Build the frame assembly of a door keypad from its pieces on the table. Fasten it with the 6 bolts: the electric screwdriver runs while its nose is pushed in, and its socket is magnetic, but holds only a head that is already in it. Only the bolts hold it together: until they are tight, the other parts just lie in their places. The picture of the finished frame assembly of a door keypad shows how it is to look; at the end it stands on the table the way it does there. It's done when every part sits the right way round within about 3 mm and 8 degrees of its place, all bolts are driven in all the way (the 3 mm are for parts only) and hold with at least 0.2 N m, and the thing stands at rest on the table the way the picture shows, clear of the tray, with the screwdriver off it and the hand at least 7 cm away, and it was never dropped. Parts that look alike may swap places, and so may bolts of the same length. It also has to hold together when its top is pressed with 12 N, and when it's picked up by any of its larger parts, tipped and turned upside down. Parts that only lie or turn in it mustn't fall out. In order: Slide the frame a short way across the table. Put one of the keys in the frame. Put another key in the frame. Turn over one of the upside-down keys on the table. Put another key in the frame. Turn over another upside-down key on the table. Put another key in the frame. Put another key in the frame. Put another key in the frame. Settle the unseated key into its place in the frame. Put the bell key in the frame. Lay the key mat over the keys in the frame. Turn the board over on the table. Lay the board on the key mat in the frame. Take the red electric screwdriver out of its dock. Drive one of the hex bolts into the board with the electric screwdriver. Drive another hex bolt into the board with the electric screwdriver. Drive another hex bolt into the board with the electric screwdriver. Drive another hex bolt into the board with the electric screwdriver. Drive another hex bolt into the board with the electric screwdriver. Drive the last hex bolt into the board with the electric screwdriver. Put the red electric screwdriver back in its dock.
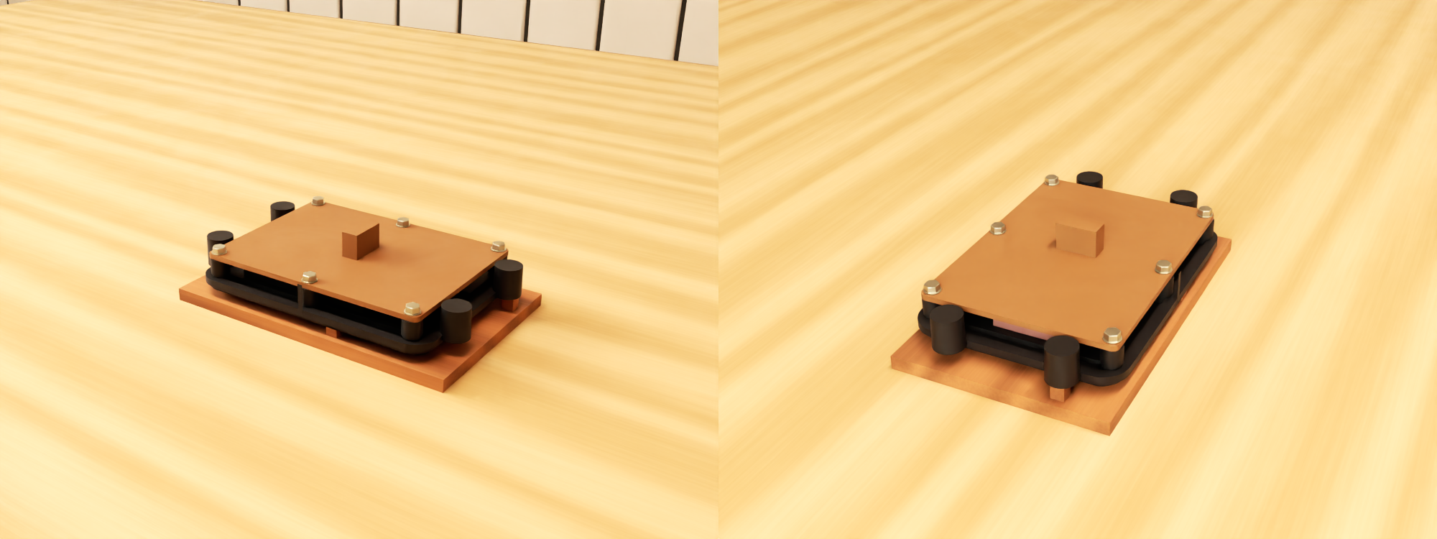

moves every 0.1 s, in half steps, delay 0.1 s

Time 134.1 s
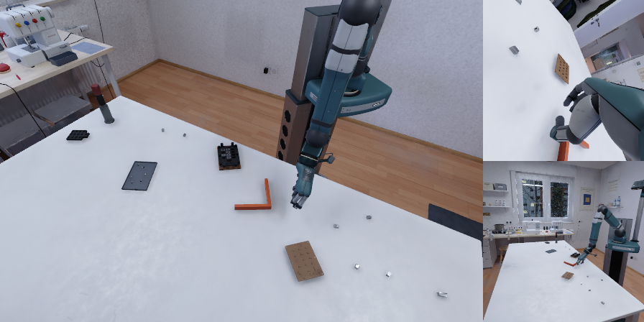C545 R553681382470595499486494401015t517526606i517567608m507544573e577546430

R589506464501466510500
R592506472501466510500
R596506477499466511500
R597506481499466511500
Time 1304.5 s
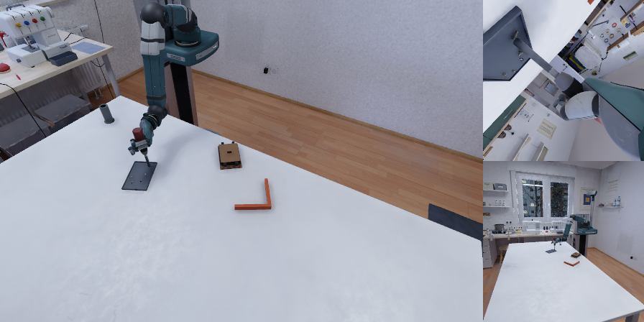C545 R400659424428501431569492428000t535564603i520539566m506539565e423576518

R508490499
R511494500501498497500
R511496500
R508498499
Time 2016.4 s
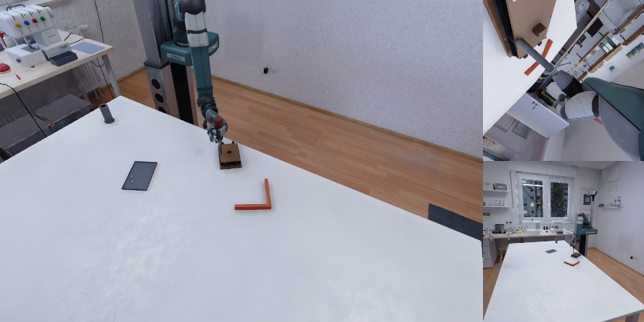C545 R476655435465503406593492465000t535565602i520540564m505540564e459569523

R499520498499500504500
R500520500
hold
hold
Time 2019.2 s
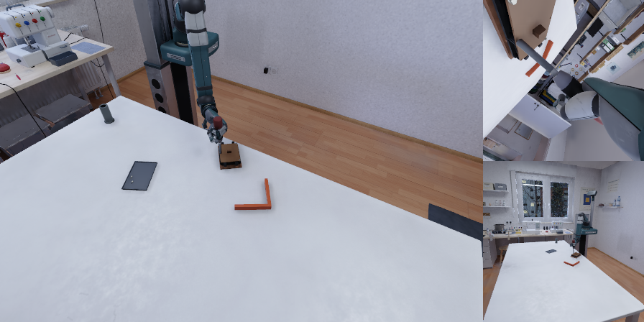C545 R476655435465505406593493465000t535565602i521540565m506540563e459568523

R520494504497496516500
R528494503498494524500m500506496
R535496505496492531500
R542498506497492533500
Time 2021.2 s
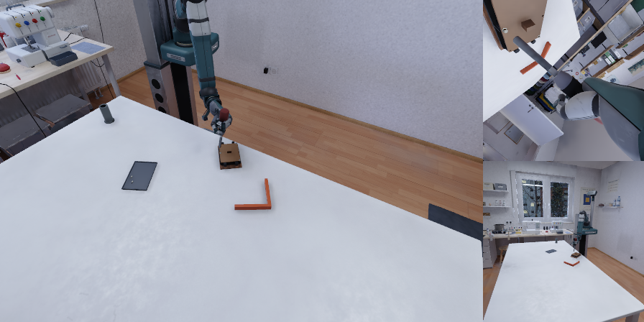C545 R480647438468498405595503468000t535565602i520540564m505540564e460561527

R480500503502504487500i501509494
R490498501
hold
hold
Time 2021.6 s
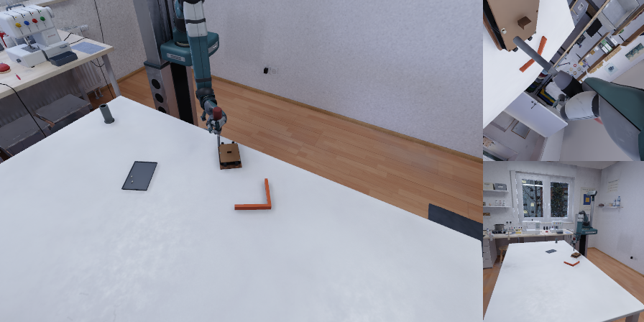C545 R475647438465502406593493465000t535565602i520540564m505540564e458561527

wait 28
Ri502509494
hold
hold
hold
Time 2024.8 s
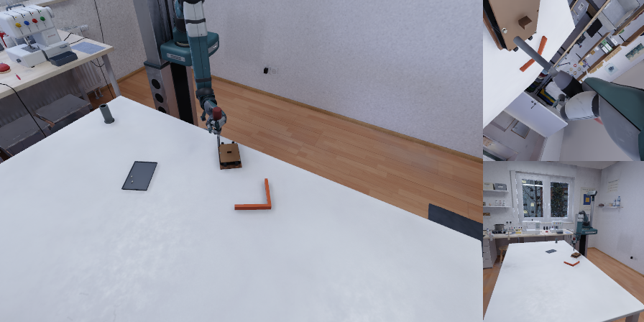C545 R475647438465502406593493465000t535565602i521540565m505540564e458561527

hold
Ri501509494
hold
R490500491507502502500
R476504472514506504500
R457506456523510505500
R443510446530512507500i501509494
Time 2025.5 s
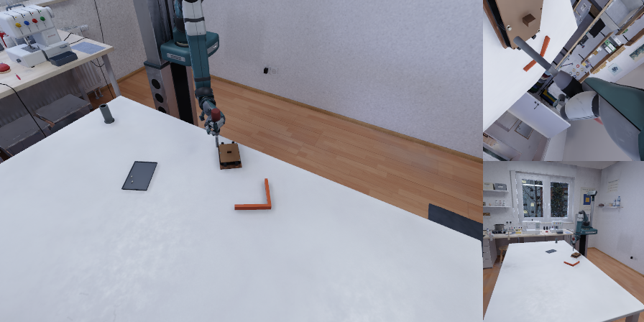C545 R473648436463505407593497463000t535565602i521540565m505540564e456560527

R438514443532512506500
R433516441534514505500
R428518445535514505500
R425522448537514504500
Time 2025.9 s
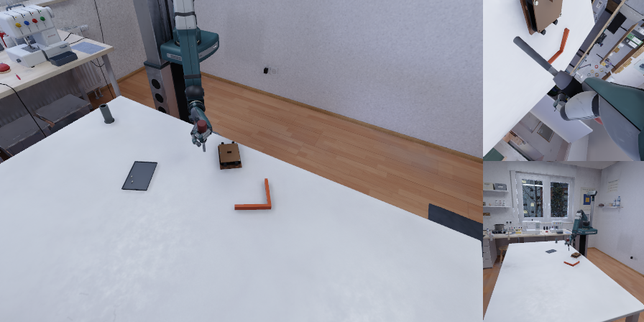C545 R459652423454523414589511455000t535565602i520540565m505540564e449558526

R423524450535514503500
R422526451534514501500
R421526455536514500500
R420528460536514500500
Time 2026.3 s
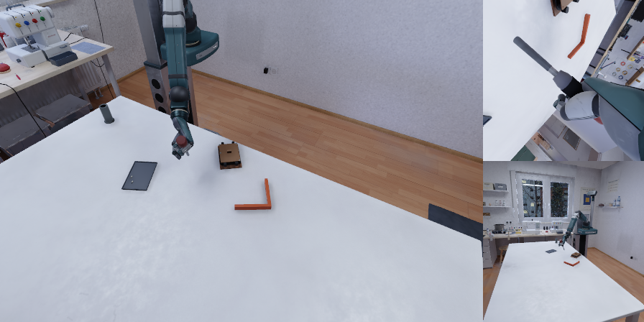C545 R441659412445542428583525451000t535565602i520540565m505540564e442562523

R418530465534512501500
R416532472534512499500
R417530476533514497500
R423528480530512496500
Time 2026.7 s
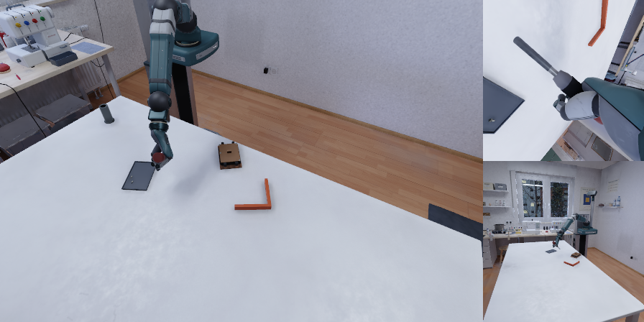C545 R422666405438558446578539451000t535565602i520540565m505540564e434573518

R434524487525510498500
R449518492518508498500
R469508496512504498500
hold
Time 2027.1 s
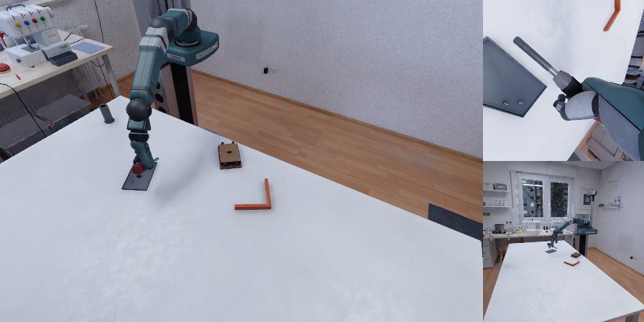C545 R407673402436567463575547454000t535565602i520540565m505540564e428590514

R500498500
hold
hold
hold
hold
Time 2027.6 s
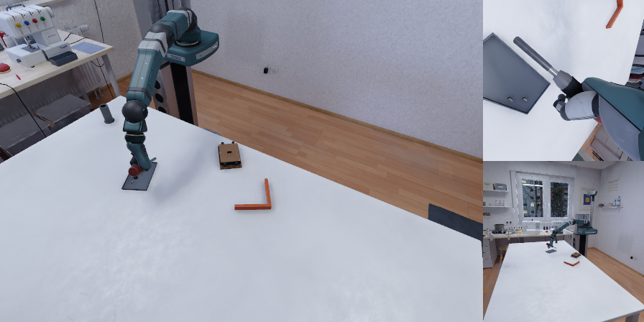C545 R406673402436568465575548454000t535565602i520540565m505540564e427593514

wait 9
Ri500509493
hold
hold
hold
hold
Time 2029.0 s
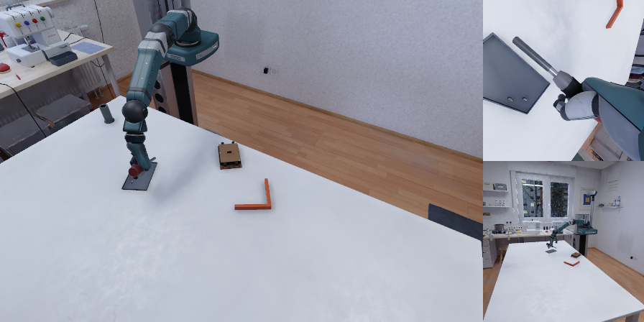C545 R406673402436568465575548454000t535565602i519540564m505540564e427593514

Ri502509494
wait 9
Rm500505496
hold
hold
hold
hold
hold
Rm501505496
hold
hold
hold
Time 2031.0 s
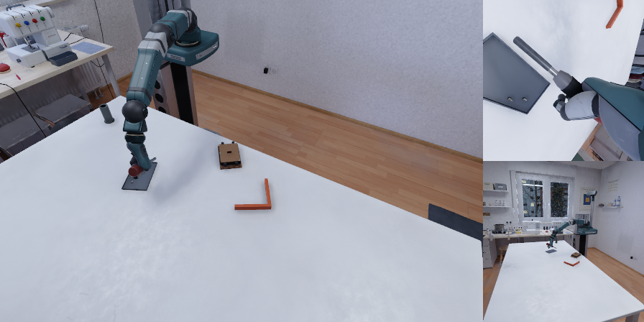C545 R406673402436568465575548454000t535565602i520540565m506540564e427593514

hold
Ri502509494m500505496
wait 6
Ri501509493
hold
hold
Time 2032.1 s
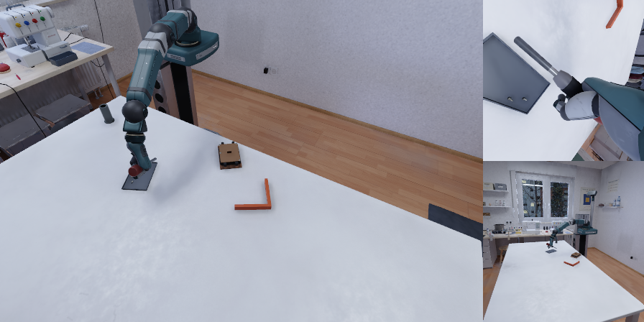C545 R406673402436568465575548454000t535565602i521540565m506540564e427593514

Rm499505496
hold
Ri501509494
hold
hold
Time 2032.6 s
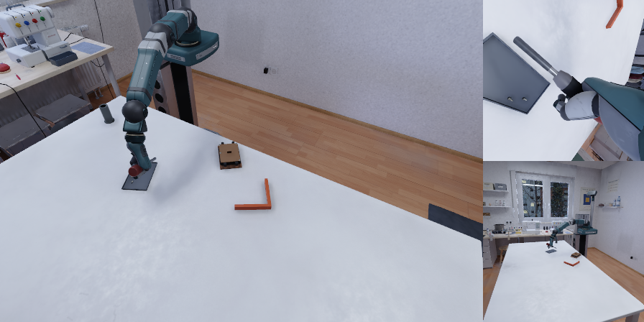C545 R406673402436568465575548454000t535565602i520540564m505540563e427593514

hold
Rm501505496
Ri501509494
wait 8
R497492499494502500500
R492484496484502501500
R487478494475502502500m500506497
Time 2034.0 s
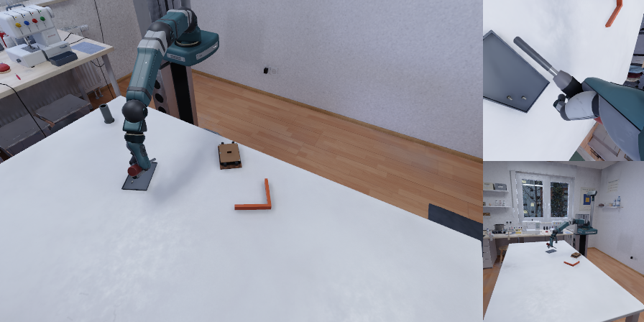C545 R405672401435566463575546452000t535565602i520540565m506540563e427591514

R487476494471502502500
R485474494469502502500
R482474498467502503500
R483474500467502503500m500505496
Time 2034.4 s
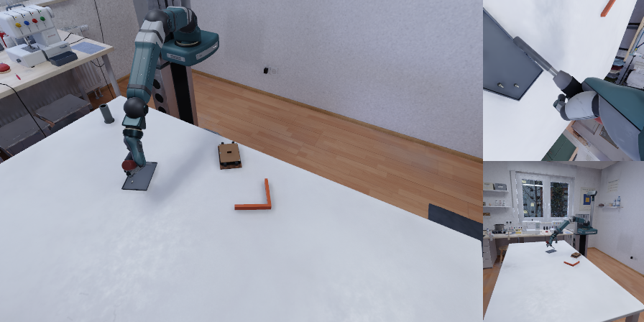C545 R401667399433555451572536441000t535565602i520540565m505540564e426582516

R485476501468502505500
R486480503468502505500
R484480503466502506500
R485482505466502506500
